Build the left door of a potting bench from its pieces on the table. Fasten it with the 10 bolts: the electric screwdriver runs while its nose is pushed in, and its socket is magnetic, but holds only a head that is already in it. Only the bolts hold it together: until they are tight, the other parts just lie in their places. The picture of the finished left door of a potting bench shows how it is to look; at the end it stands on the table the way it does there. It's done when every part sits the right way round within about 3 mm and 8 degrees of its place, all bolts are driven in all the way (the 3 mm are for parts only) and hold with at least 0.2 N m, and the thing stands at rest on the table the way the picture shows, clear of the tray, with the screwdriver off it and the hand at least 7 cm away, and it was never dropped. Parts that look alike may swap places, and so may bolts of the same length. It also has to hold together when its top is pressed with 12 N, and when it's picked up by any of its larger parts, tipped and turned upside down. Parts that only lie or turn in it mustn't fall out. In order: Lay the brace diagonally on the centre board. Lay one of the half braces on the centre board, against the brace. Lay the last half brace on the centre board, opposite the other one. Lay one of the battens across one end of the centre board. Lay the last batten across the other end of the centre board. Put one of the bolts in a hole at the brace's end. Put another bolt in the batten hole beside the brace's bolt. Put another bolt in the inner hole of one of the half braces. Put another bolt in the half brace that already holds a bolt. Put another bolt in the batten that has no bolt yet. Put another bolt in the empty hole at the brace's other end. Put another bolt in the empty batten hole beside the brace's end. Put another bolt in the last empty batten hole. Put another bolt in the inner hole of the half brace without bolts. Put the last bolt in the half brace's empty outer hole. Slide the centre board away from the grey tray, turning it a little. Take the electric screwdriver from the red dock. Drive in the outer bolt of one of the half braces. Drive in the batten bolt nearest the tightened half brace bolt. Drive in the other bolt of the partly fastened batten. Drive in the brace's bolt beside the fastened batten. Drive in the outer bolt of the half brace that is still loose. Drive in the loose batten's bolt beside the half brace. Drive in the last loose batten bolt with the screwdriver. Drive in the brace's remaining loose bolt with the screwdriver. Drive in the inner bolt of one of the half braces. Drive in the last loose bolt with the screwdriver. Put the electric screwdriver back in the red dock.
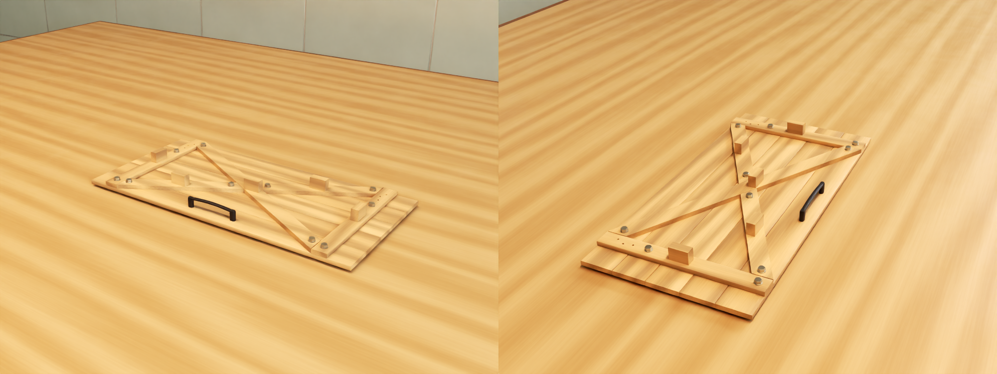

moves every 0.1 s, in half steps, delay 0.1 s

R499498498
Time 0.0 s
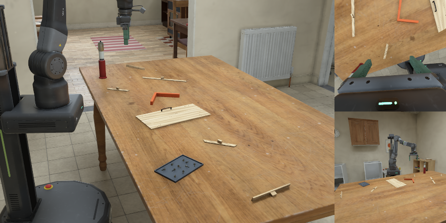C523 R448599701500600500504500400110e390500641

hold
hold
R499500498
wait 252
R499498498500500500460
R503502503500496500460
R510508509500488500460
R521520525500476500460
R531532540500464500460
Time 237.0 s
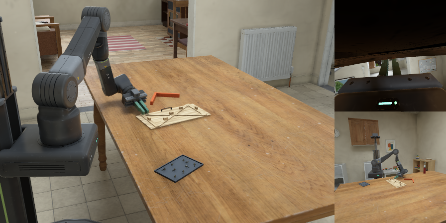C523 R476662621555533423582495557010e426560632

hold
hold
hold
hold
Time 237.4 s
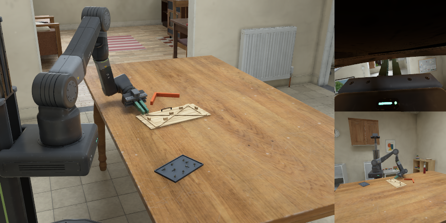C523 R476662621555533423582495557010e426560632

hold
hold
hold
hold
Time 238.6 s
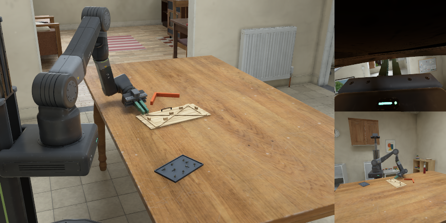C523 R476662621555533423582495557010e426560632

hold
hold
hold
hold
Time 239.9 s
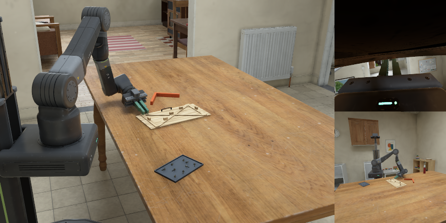C523 R476662621555533423582495557010e426560632

hold
hold
hold
hold
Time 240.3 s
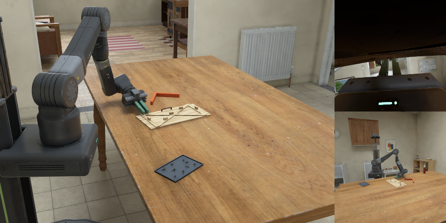C523 R476662621555533423582495557010e426560632

hold
hold
hold
hold
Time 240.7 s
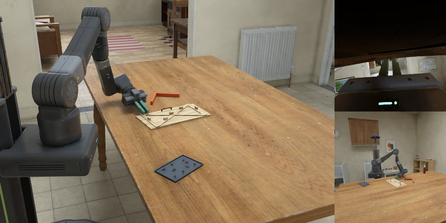C523 R476662621555533423582495557010e426560632

hold
hold
hold
hold
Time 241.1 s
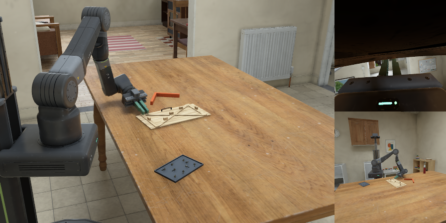C523 R476662621555533423582495557010e426560632

hold
hold
hold
hold
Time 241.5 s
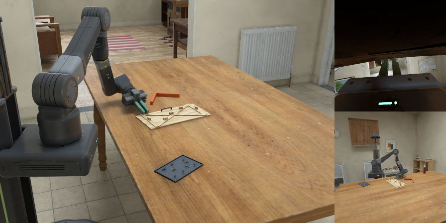C523 R476662621555533423582495557010e426560632

hold
hold
hold
hold
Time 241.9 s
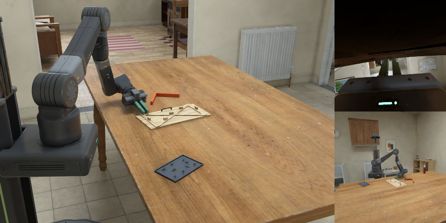C523 R476662621555533423582495557010e426560632

hold
hold
hold
hold
hold
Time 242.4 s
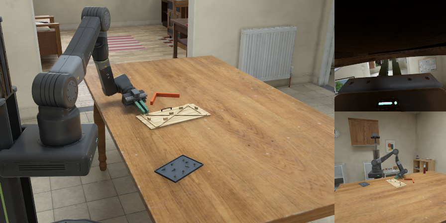C523 R476662621555533423582495557010e426560632

hold
hold
hold
hold
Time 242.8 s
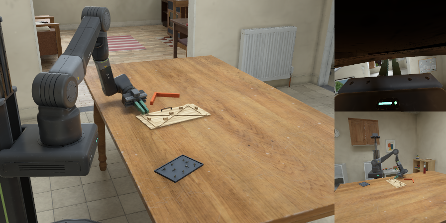C523 R476662621555533423582495557010e426560632

hold
hold
hold
hold
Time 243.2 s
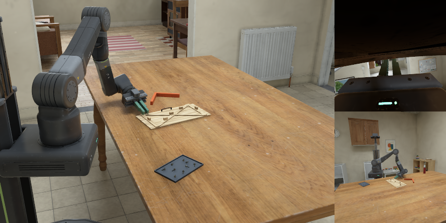C523 R476662621555533423582495557010e426560632

hold
hold
hold
hold
hold
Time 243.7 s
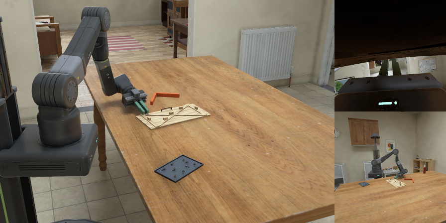C523 R476662621555533423582495557010e426560632

hold
hold
hold
hold
hold
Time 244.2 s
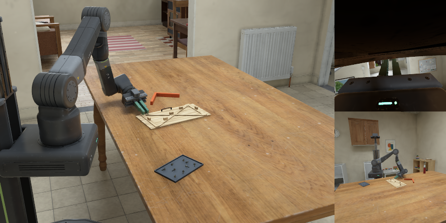C523 R476662621555533423582495557010e426560632

hold
hold
hold
hold
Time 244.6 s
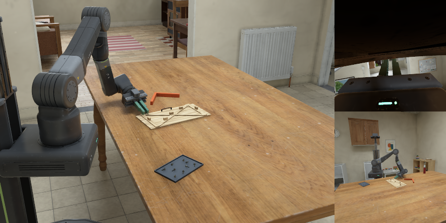C523 R476662621555533423582495557010e426560632

hold
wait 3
R499496498
R499492498
R499478498
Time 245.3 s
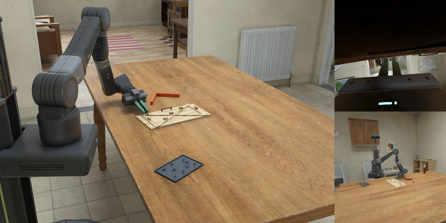C523 R476662621555533423582495557010e425560632

R501468496
R504460488507502496500
R509460476515506493500
R512470460523512488500
